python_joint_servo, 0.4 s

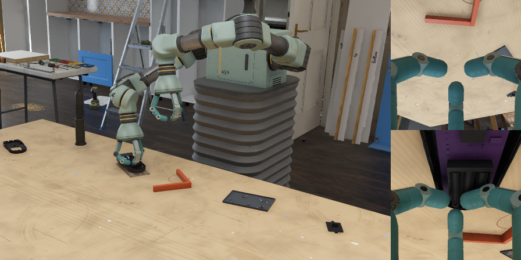R joints 49 36 -56 100 -149 102 74, 512 -155 35, 13 26 -96, -59 80 14, 14, tips 0 -16 132, 13 7 131, -13 7 132. L joints 110 4 -110 89 -109 102 -130, 500 5 227, 10 22 -97, -99 -2 -11, 22, tips 0 19 133, 16 -10 133, -17 -9 133. Torso joints 352. Base. Camera 1771 1029 689, -77 -56 -29, -59 80 3
right.servo_j([0.853, 0.632, -0.973, 1.749, -2.605, 1.788, 1.286])
right.gripper.move(0.014)
right.move_thumb(0.000, -0.016, 0.132)
right.move_index(0.013, 0.007, 0.131)
right.move_middle(-0.013, 0.007, 0.132)
left.servo_j([1.913, 0.068, -1.917, 1.550, -1.903, 1.774, -2.266])
left.gripper.move(0.022)
left.move_thumb(0.000, 0.019, 0.133)
left.move_index(0.016, -0.010, 0.133)
left.move_middle(-0.017, -0.009, 0.133)
torso.move(0.352)
base.move(0.000, 0.000, 0.000)

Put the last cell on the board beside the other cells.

right.servo_j([0.852, 0.632, -0.973, 1.749, -2.605, 1.787, 1.286])
right.gripper.move(0.023)
right.move_thumb(0.000, -0.019, 0.132)
right.move_index(0.019, 0.011, 0.133)
right.move_middle(-0.017, 0.009, 0.132)
left.move_middle(-0.017, -0.009, 0.132)
